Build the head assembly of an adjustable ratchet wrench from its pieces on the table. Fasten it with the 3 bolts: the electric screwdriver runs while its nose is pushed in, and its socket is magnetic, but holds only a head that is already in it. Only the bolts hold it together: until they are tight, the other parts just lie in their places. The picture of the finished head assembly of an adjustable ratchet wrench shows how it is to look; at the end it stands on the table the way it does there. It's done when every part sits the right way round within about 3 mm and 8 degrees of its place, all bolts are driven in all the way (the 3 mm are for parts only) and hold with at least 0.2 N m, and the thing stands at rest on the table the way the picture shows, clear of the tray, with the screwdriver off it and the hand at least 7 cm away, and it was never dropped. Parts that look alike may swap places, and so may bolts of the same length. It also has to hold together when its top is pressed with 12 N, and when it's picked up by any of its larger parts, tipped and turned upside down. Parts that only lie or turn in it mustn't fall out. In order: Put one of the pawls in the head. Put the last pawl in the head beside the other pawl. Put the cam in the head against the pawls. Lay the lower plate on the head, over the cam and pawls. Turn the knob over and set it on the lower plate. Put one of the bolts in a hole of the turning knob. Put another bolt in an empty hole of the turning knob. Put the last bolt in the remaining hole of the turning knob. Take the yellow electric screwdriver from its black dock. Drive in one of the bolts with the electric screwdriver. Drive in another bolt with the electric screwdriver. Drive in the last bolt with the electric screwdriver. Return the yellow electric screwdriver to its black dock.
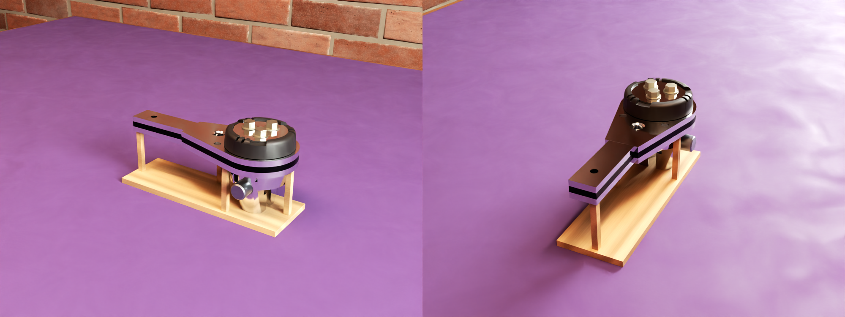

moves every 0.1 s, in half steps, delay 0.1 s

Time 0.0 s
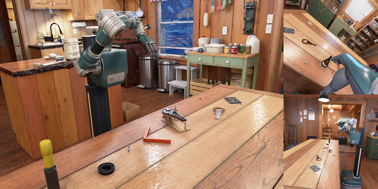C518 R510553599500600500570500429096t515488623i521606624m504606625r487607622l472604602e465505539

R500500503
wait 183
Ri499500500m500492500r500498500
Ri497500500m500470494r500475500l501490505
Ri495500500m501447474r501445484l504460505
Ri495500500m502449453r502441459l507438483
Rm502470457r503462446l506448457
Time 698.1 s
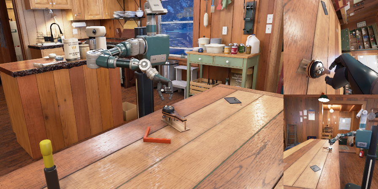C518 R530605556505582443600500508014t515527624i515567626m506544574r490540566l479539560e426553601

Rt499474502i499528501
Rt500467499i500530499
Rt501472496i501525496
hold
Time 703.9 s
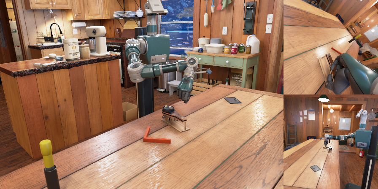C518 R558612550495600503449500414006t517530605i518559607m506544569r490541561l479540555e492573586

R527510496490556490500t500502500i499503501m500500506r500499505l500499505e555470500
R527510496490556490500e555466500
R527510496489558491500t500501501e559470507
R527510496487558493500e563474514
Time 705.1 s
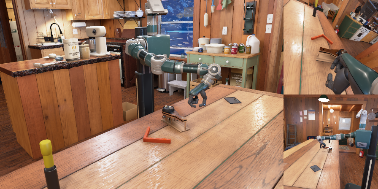C518 R572618546502599483400500490006t517532606i518562608m506544574r490540566l479539560e523564594

hold
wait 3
B499502501
B497509505
B493520511
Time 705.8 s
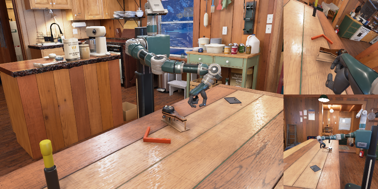C518 R573618547502599483401501489006t517532606i518562608m506544574r490540566l479539560e524564595

B489531518
B485541523
B482549528
B480556531
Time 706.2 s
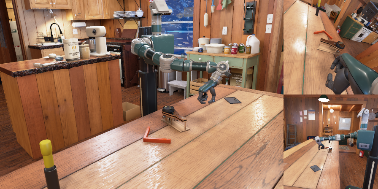C518 R595618565503599483401500483006t517532606i518562608m506544574r490540566l479539560e543564609

B478560534
B477562535
B476562535
B477560534
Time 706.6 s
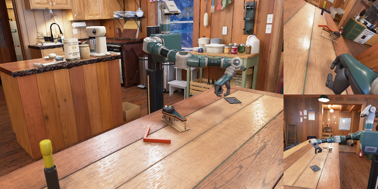C518 R627618596505599484404500473006t517532606i518562608m506544574r490540566l479539560e570564634

B478557533
B481552530
B484545526
B487536520
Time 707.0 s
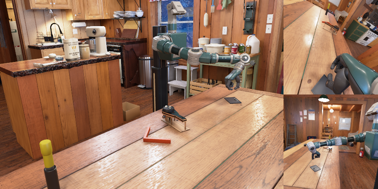C518 R652618625506599484407500464006t517532606i518562608m506544574r490540566l479539560e592564658

B490526515
B494515509
hold
hold
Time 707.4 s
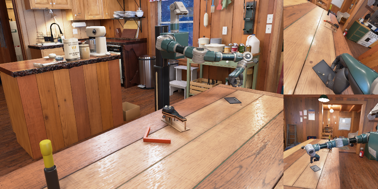C518 R659618636507598484408500461006t517532606i518562608m506544574r490540566l479539560e599564667

hold
hold
hold
hold
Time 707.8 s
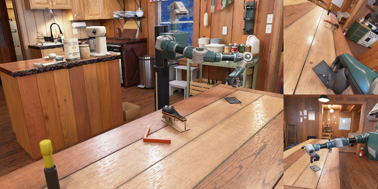C518 R659618635507599484408500461006t517532606i518562608m506544574r490540566l479539560e598564666

hold
hold
hold
hold
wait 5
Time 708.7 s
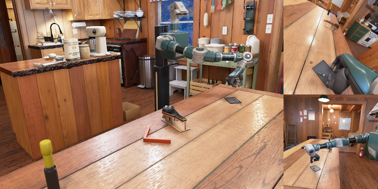C518 R659618635507599484408500461006t517532606i518562608m506544574r490540566l479539560e598564666

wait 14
R500500503
R499508501
R499518501
R500538500
R500552500e515514522
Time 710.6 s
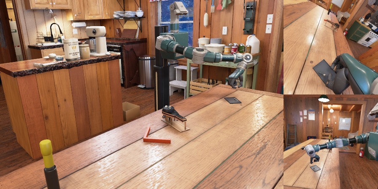C518 R659622635507599485408501461006t517532606i518562608m506544574r490540566l479539560e599566668

R500558497
R499552496
R497542500
R499526501
